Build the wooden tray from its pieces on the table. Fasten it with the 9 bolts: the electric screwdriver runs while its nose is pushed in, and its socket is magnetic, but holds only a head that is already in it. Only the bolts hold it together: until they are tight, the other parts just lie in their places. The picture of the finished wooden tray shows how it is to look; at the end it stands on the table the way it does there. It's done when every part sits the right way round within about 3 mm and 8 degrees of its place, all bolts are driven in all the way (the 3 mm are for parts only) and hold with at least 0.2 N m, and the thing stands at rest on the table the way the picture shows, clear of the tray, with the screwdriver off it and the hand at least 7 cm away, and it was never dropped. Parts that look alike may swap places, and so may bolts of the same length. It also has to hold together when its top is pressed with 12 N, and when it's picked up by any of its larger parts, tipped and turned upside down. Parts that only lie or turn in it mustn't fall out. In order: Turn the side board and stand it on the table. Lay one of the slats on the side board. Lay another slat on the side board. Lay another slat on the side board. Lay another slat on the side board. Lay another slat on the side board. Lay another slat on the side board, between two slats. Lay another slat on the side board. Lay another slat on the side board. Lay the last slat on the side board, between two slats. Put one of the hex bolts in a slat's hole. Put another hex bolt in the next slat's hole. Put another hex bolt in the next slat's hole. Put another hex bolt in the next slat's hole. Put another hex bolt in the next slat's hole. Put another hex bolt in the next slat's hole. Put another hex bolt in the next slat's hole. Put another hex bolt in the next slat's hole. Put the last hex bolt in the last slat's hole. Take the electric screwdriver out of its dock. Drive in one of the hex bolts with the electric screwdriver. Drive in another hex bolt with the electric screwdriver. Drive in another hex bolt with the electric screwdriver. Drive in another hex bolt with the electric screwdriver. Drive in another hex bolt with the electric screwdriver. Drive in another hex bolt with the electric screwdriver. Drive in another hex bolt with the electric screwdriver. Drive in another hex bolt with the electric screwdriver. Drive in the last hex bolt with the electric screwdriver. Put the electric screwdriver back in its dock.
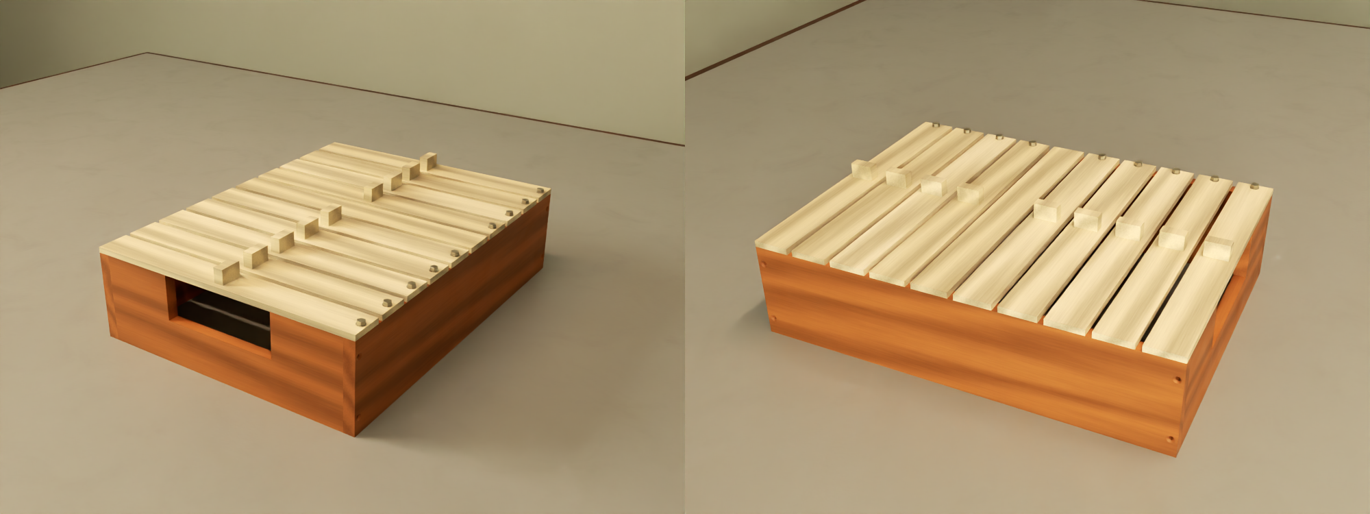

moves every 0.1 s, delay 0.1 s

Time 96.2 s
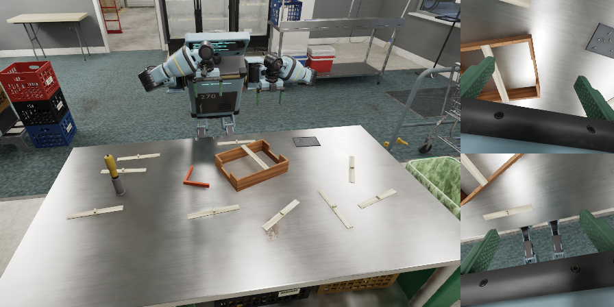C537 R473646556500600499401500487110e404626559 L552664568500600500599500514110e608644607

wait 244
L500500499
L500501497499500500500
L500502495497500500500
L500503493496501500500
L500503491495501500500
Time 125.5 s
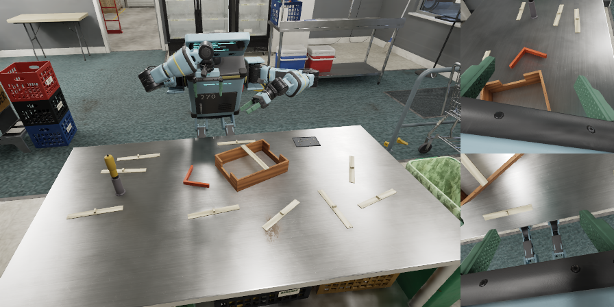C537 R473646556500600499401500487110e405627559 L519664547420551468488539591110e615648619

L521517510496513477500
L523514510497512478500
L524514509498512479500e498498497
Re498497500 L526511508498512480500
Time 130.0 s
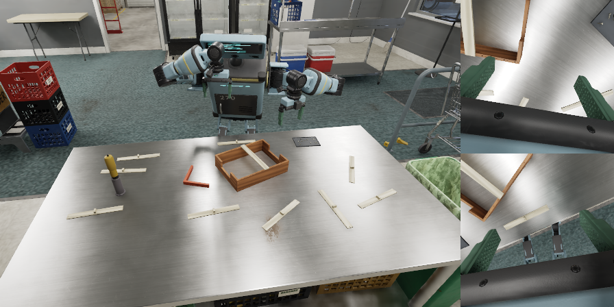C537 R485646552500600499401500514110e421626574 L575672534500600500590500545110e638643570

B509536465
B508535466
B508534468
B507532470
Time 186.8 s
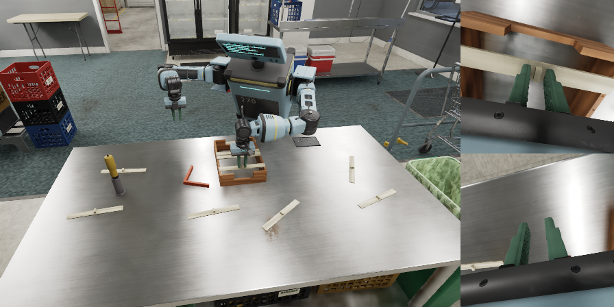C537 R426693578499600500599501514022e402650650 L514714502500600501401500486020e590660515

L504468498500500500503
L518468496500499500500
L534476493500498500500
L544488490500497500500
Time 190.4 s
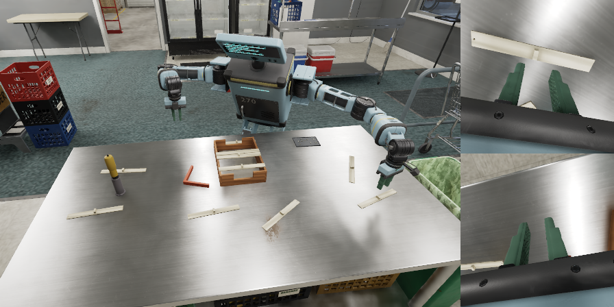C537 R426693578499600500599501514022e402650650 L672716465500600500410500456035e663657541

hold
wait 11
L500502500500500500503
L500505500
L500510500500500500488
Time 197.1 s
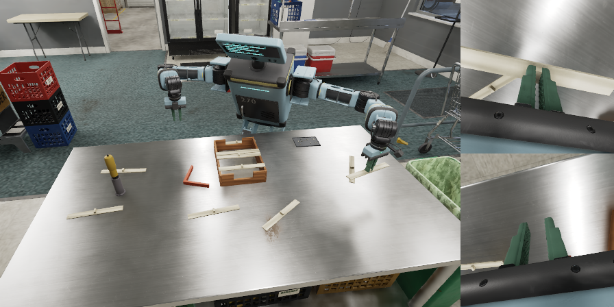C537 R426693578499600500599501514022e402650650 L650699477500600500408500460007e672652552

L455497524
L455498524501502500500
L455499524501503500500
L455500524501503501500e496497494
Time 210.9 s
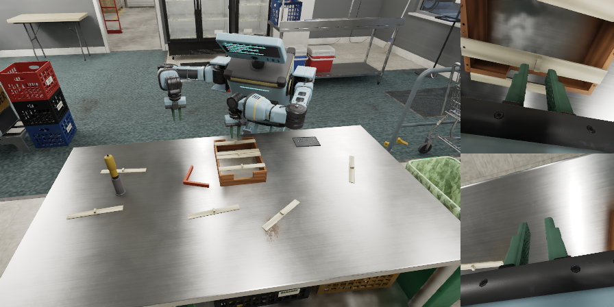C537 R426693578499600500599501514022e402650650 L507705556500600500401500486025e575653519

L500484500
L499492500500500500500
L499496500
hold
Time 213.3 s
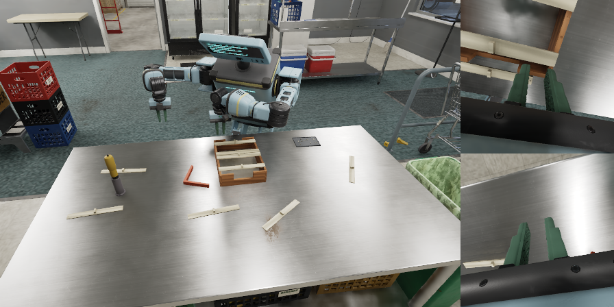C537 R401693575499600500599501514022e377650647 L483700553500600500401500486022e550651516

B521464499
L500500500 B521464499
B521464500
B521464500
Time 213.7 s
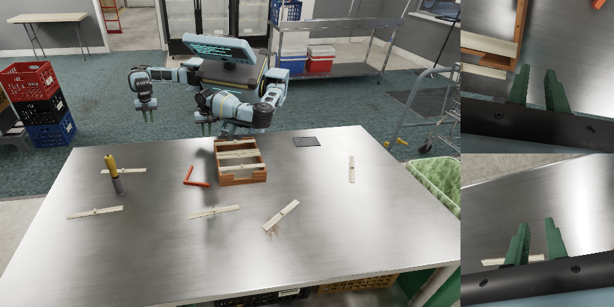C537 R383693572499600500599501514022e359650644 L464700550500600500401500486022e531651513

B520465500
B519466500
B518469500
B516472500
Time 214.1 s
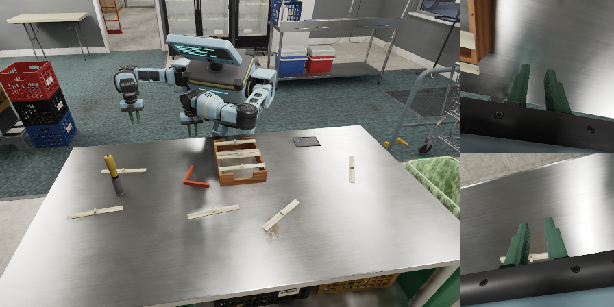C537 R365693570499600500599501514022e342650642 L447700548500600500401500486022e514651511

B514475500
B513478500
B511482500
B508487500
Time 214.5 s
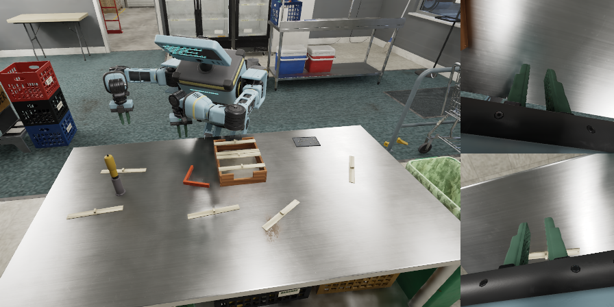C537 R354693568499600500599501514022e330650640 L435700546500600500401500486022e503651509

B505491500
hold
hold
hold
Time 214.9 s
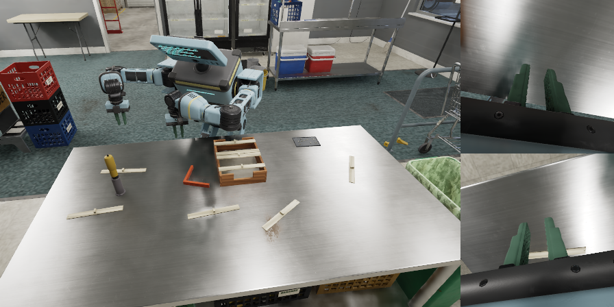C537 R351693568499600500599501514022e328650640 L433700546500600500401500486022e500651509

hold
hold
hold
hold
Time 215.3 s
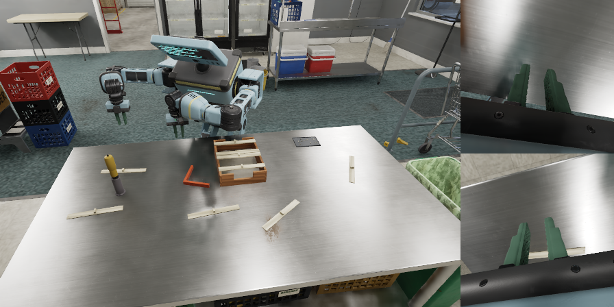C537 R352693568499600500599501514022e328650640 L433700546500600500401500486022e500651509

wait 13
L501500499
L503501495
L505501489500500500505
L510502479500499500500
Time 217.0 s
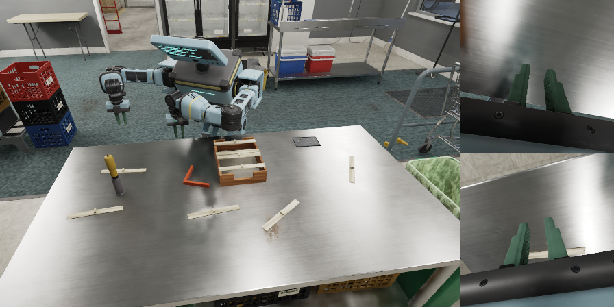C537 R351693568499600500599501514022e328650640 L434700544500600500401500486022e502651508

L515502469
L519503462500499500500
L521502459
L521502457500499500500
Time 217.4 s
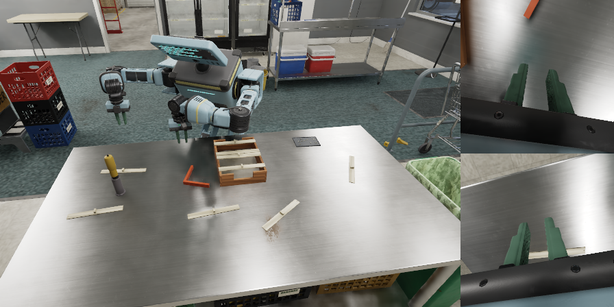C537 R351693568499600500599501514022e328650640 L441701530500600501401500484027e515652505

L520502457500498500500
L521503457
L521503456499499500505
L520504457499498500500
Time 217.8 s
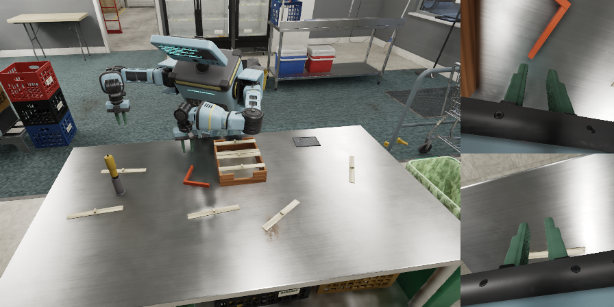C537 R351693568499600500599501514022e328650640 L450702510500600501402500482027e528653504

L520504457500498500503
L520504457
L520503457499499500500
L520502458
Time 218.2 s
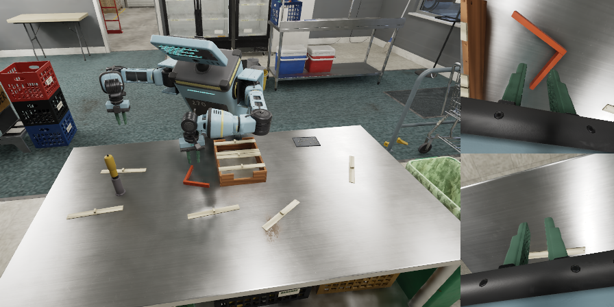C537 R351693568499600500599501514022e328650640 L459704491500600501402500480030e535654504

L520502457500499500503
L520503457500498500500
L520503457e502497500
L521503457499499500500
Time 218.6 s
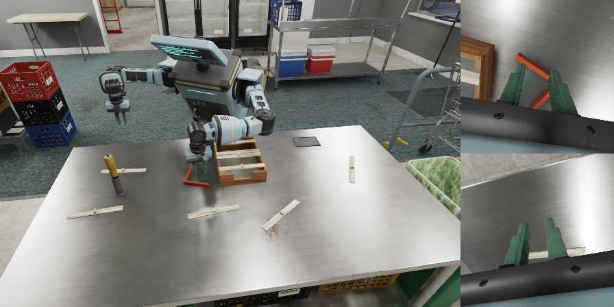C537 R351693568499600500599501514022e328650640 L468705472500600501402500478033e537654505

L520502456499498500503
L521503456
L520507459
L515516470499499500500
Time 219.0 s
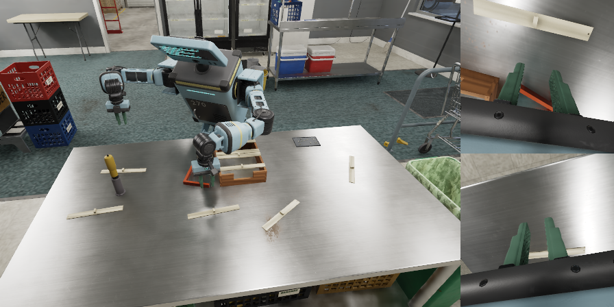C537 R351693568499600500599501514022e328651640 L477706453500600501403500476036e533654504

L509523481
L504520491
L501514498
hold
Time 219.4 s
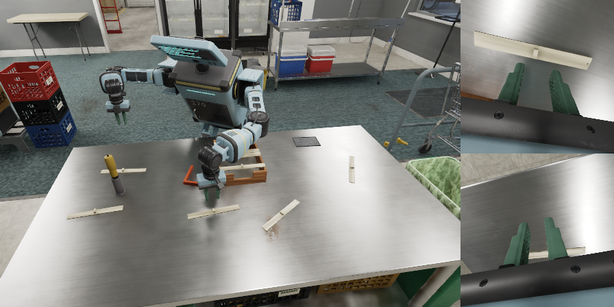C537 R351693568499600500599501514022e328651640 L481714445500600500403500476036e531658504

hold
L500500500
hold
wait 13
L500502500500500500503
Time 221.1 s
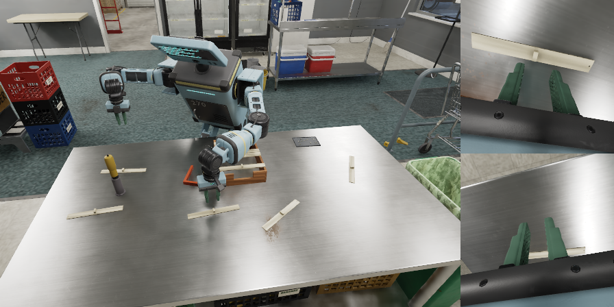C537 R351693568499600500599501514022e328651640 L481715446500600500403500476036e531658504

L500506501
L501513501500500500487
L502521501
L502527501500500500490
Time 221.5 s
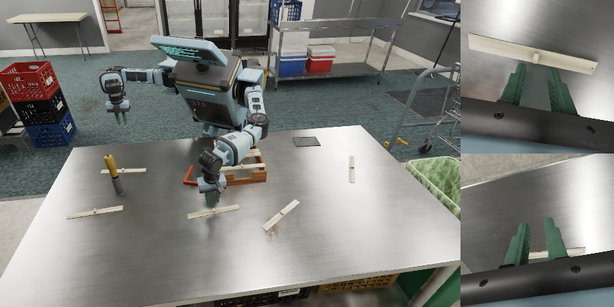C537 R351693568499600500599501514022e328651640 L481721446500600500403500476026e531661504

L502531501
L501526500
L500517500
L500509500
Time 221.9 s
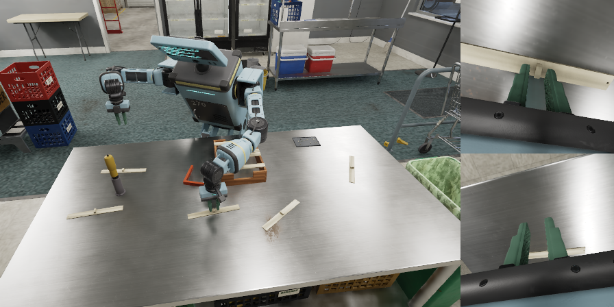C537 R351693568499600500599501514022e328651640 L482732446500600500403500476022e530666505

L500506501
L500503500
hold
hold
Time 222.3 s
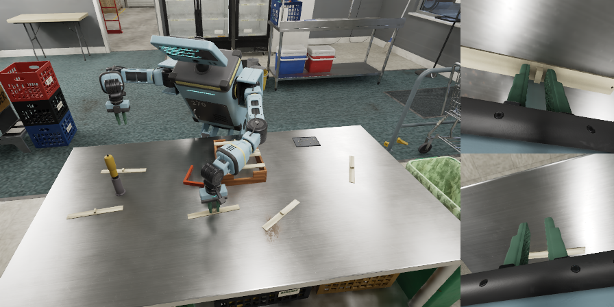C537 R351693568499600500599501514022e328651640 L482734446500600500403500476022e530667505

L500500500500499500478
hold
hold
hold
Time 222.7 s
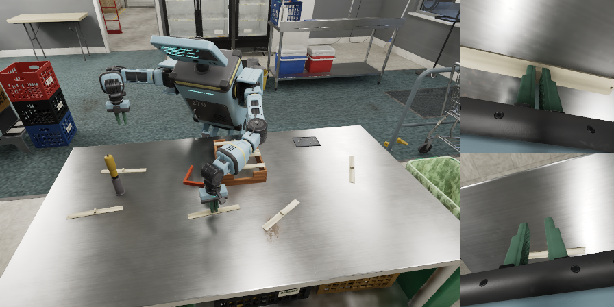C537 R351693568499600500599501514022e328651640 L482734446500600500403500475007e530667505

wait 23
L500496500
L499491500
L499481500
L499471500
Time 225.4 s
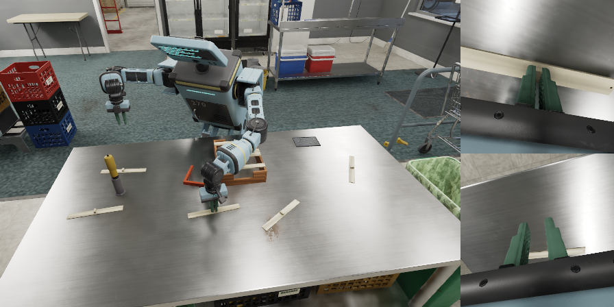C537 R351693568499600500599501514022e328651640 L481731446500600500403500475007e531665505

L500461500501501500500
L500455500501503500500
L504455505500512500500
L509459512500524500500
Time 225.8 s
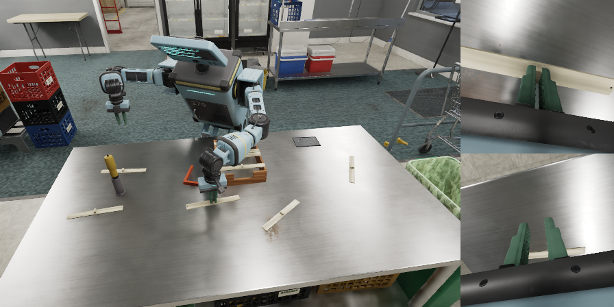C537 R351693568499600500599501514022e328651640 L481713446499600500402499479007e534656504

L513467518500533500500
L514478521501538500500
L514488521501540499500e527492505
Re500499500 L514493521500540500500
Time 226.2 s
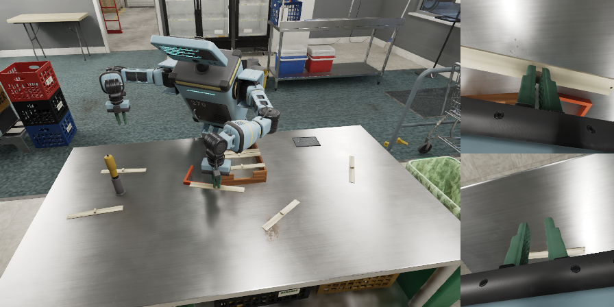C537 R352693568499600500599501514022e328652640 L487700454500600500405500531007e546651506

L515496521501540500500e526498508
L515496520501540500500
L516502521501541499500
L514497520500541500500
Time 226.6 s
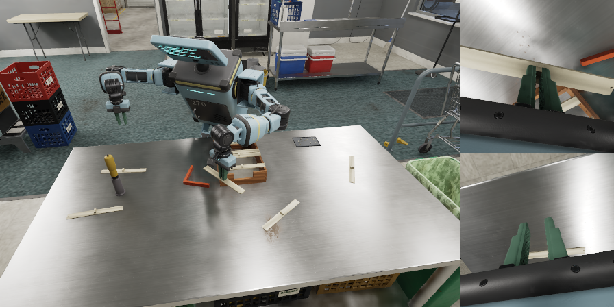C537 R352693568499600500599501514022e328650640 L494699463500600500441500580007e557650509

L515498521500540500500
L516499521501540500500
L516499521501541500500
L515499521501541500500
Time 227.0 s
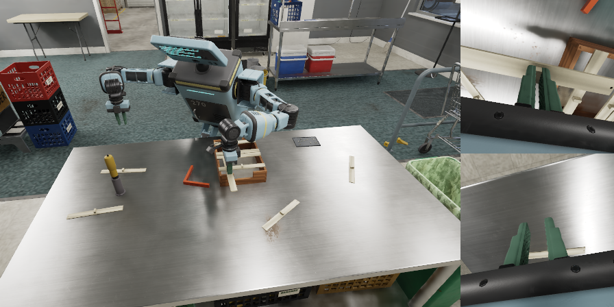C537 R351693568499600500599501514022e328650640 L500698473500600500499500600007e567651514

L514499521500540500500e520497512
L514499520500540500500
L515498520501541500500
L515499521501541500500
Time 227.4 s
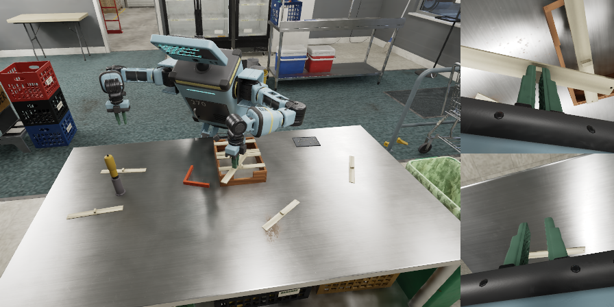C537 R351693568499600500599501514022e328650640 L507697482500600500558500582007e576651519

L514501522500540500500
L515505522500540499500
L513516519501535500500
L509530514501527500500
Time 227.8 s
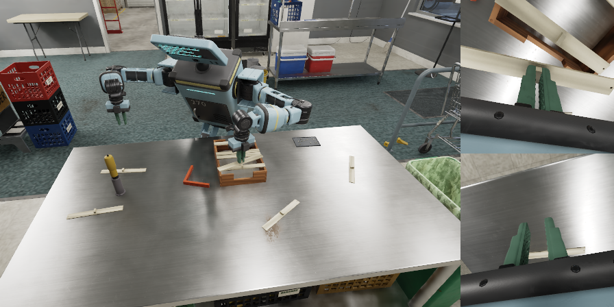C537 R351693568499600500599501514022e328650640 L513699491500600500594500534007e584652526

L505531508500516500500
L502521503500506500500
L501511500
L500506499
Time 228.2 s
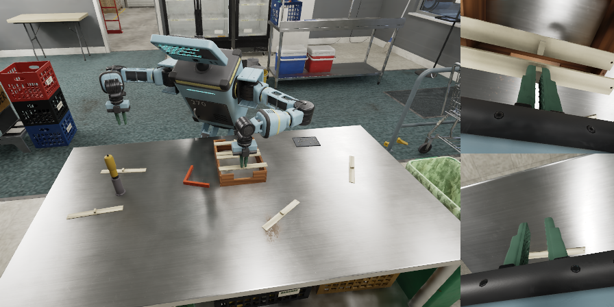C537 R351693568499600500599501514022e328650640 L515710494500600501599500514007e585655527

hold
L500501500
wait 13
L500501500
L500503499
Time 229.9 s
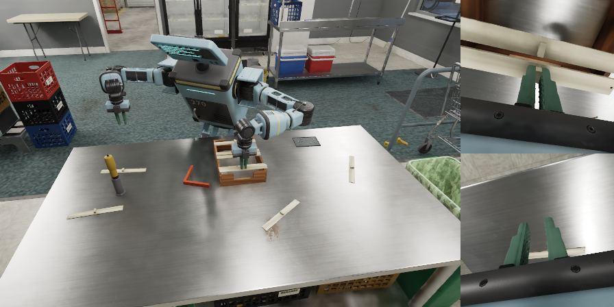C537 R351693568499600500599501514022e328650640 L515711494500600500599500514007e585656527

L500506499499500500500
L499507499e499498499
L500507499
L500505499
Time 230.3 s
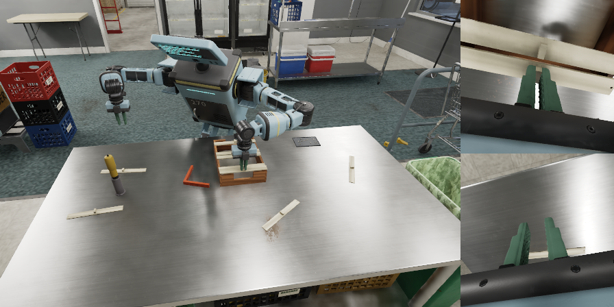C537 R351693568499600500599501514022e328650640 L515714494500600500599500514007e585655527

L500503500
L500503500
L500503500
L500502500
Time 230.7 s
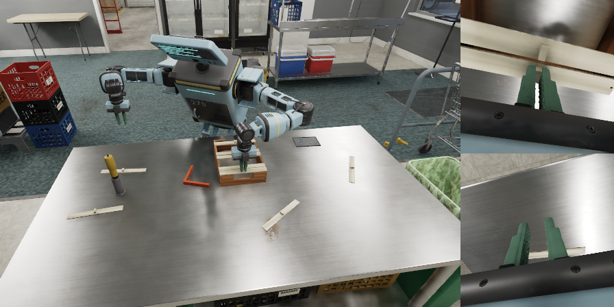C537 R351693568499600500599501514022e328650640 L515715494500600499599500514007e585656527

hold
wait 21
L500502500500500499515
L500502500500500499513
hold
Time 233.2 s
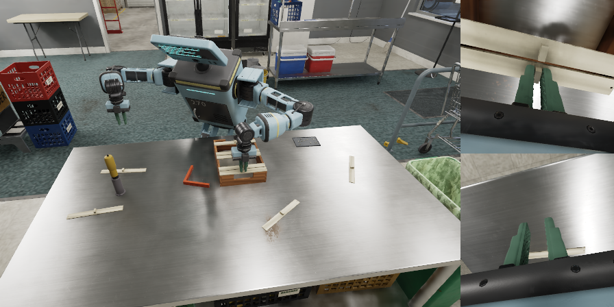C537 R351693568499600500599501514022e328650640 L516716494501600499599499514020e585656527

L499501500
L499500500
L500496500
L500490500
L500479499500500500505
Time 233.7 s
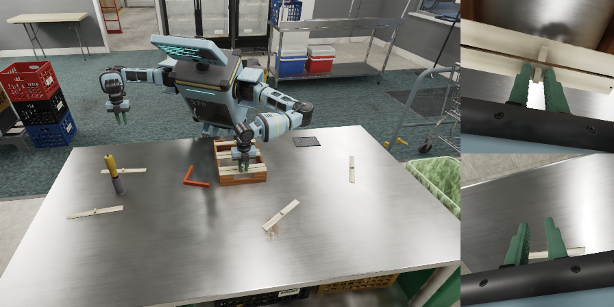C537 R351693568499600500599501514022e328650640 L515714494501600500599499514020e585655527

L501469498500500500504
L509470489500496500500
L518476477500492500500
L525489467500489500500
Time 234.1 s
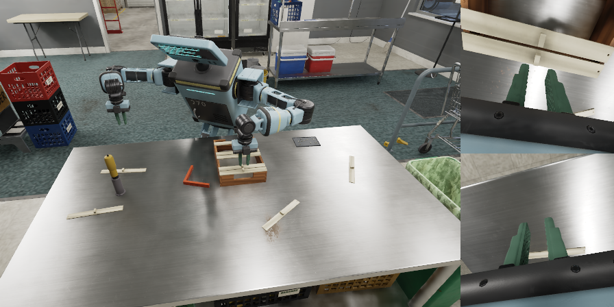C537 R351693568499600500599501514022e328650640 L518702490501600499598499518024e586652527

L529501463500488500505
L531506462500488500500
L531506462500488500500
L531505462500487500500e496498496
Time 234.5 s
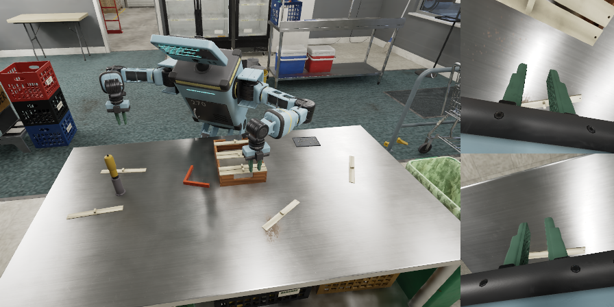C537 R351693568499600500599501514022e328650640 L531702474500600500593500536029e586653527

L531505463499487500504
L530505463499488500500
L529506463500488500500
L528507462500487500500
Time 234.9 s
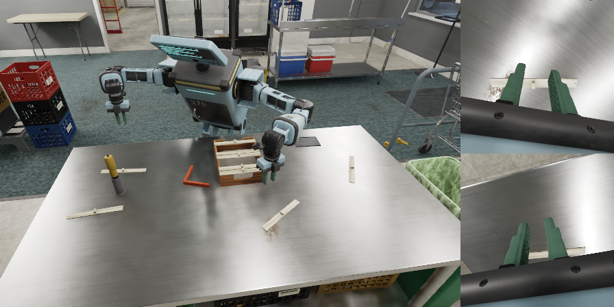C537 R351693568499600500599501514022e328650640 L544704458500600501585500553033e582653524

L526509462499488499503
L521516470499491499500
L514522480499494499500
L508521489499496499500
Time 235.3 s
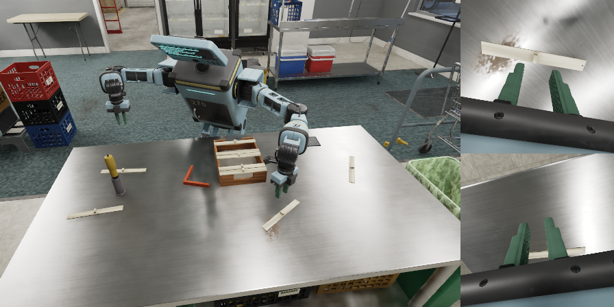C537 R351693568499600500599501514022e328650640 L555710443500600501575500566036e573655517

L503515496
L500508500
hold
L500500500
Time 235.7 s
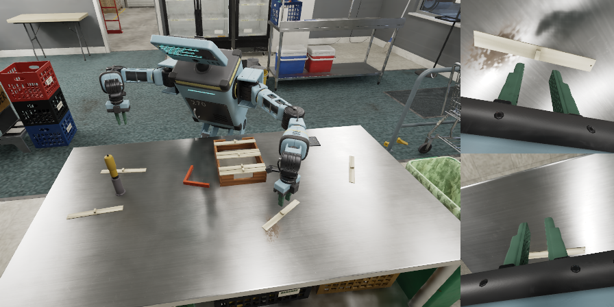C537 R351693568499600500599501514022e328650640 L556715442500600500574500568036e572657517

hold
hold
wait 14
L500502500500500500503
L500506500
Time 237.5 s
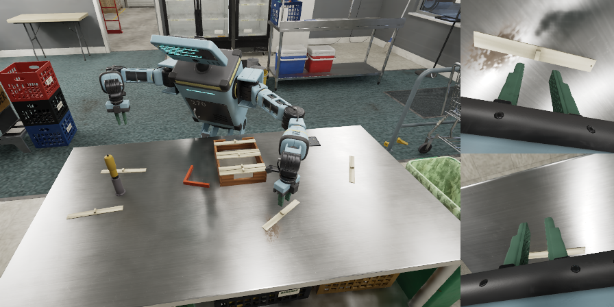C537 R351693568499600500599501514022e328650640 L556716442500600500574500568039e572657517

L500512500500500500487
L500520499
L500526500500501500484
L500530500
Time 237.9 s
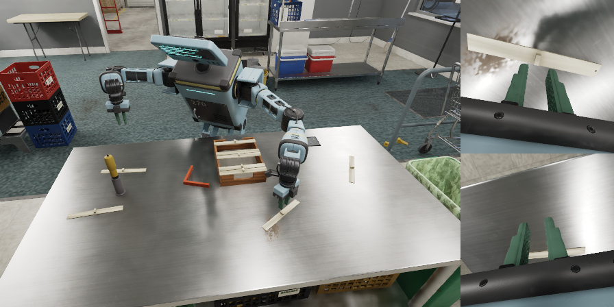C537 R351693568499600500599501514022e328650640 L556724442500600500574500567022e571660517

L501528500
L500519500
L500510500
L500505501
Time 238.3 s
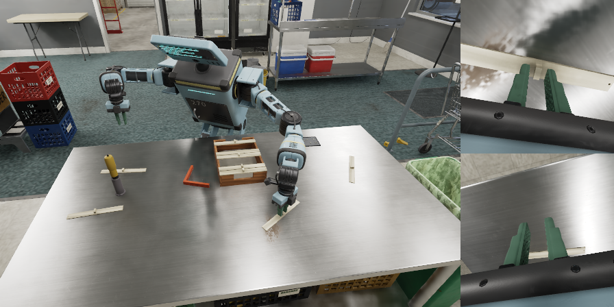C537 R351693568499600500599501514022e328650640 L556733442500600500574500567022e570664516

L499503500
L500501500
hold
hold
L500500500500500500478
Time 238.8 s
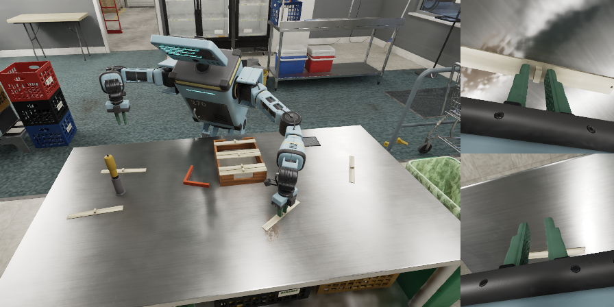C537 R351693568499600500599501514022e328650640 L556733442500600500574500567022e570664516

hold
hold
hold
hold
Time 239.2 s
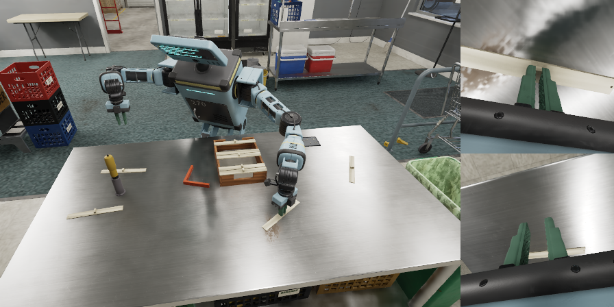C537 R351693568499600500599501514022e328650640 L556733442500600500574500567007e570664516

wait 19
R503500498 L500496500
R507499496 L500490500
R514499492 L500478499
R522500487 L500468500
R526500485 L500459501
